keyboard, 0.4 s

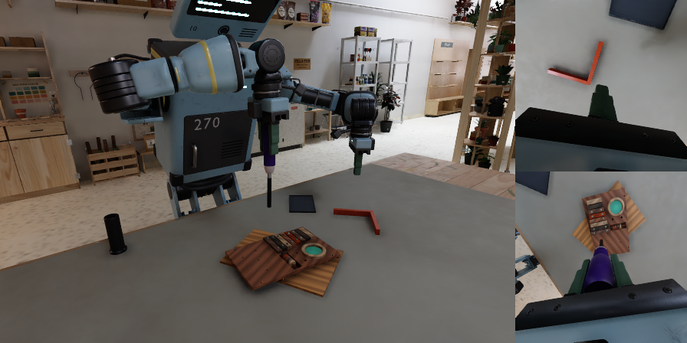R 22 167 690, 2 100 2, 49 1 -87, 34. L 328 317 932, 0 100 1, 11 -1 99, 0. Base. Camera 472, -1 31 95, 100 3 0

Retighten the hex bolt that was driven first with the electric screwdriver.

R> x14
